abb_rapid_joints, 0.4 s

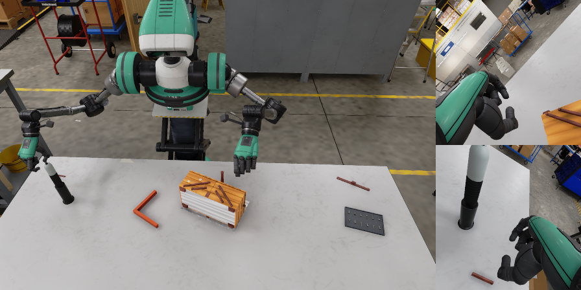R joints 5 47 38 100 58 -84 -4, 448 -542 121, 2 14 -99, 98 -17 -1, 17, tips 17 24 106, 17 69 108, 7 44 74, -10 40 66, -22 39 59. L joints 53 57 -17 107 56 -70 10, 609 309 291, 36 0 -93, -90 26 -35, 8, tips 17 -30 106, 18 -63 108, 6 -44 74, -10 -40 66, -22 -39 60. Torso joints 205. Base. Camera 1267 270 1053, -72 -4 -69, -5 100 -1
T_ROB_R: MoveAbsJ [5.0,46.8,37.9,99.5,58.2,-83.7,-4.3], vmax, fine, tool0;
T_ROB_R: g_MoveTo 17.1;
T_ROB_R: Set_thumb [16.6,24.4,106.1];
T_ROB_R: Set_index [16.9,69.5,107.8];
T_ROB_R: Set_middle [6.7,43.7,73.6];
T_ROB_R: Set_ring [-10.2,40.1,66.0];
T_ROB_R: Set_little [-21.7,39.2,59.3];
T_ROB_L: MoveAbsJ [53.4,56.6,-17.3,107.2,55.8,-69.7,10.0], vmax, fine, tool0;
T_ROB_L: g_MoveTo 7.9;
T_ROB_L: Set_thumb [17.5,-30.4,106.2];
T_ROB_L: Set_index [18.0,-63.1,108.1];
T_ROB_L: Set_middle [6.4,-43.6,73.9];
T_ROB_L: Set_ring [-9.7,-40.3,65.7];
T_ROB_L: Set_little [-21.6,-39.5,59.5];
Set_torso [204.8];
Set_base [0.0,0.0,0.0];

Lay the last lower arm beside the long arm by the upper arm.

T_ROB_R: MoveAbsJ [0.5,40.1,36.5,96.6,55.2,-75.2,-10.2], vmax, fine, tool0;
T_ROB_R: g_MoveTo 17.3;
T_ROB_R: Set_thumb [16.5,24.3,106.1];
T_ROB_R: Set_index [16.6,69.5,107.7];
T_ROB_R: Set_middle [6.7,43.6,72.9];
T_ROB_R: Set_ring [-10.3,40.1,66.1];
T_ROB_R: Set_little [-21.5,39.2,59.3];
T_ROB_L: g_MoveTo 8.1;
T_ROB_L: Set_thumb [17.5,-30.5,106.3];
T_ROB_L: Set_index [18.1,-62.7,108.1];
T_ROB_L: Set_middle [6.3,-43.8,73.7];
T_ROB_L: Set_ring [-9.7,-40.3,65.8];
T_ROB_L: Set_little [-21.6,-39.5,59.6];
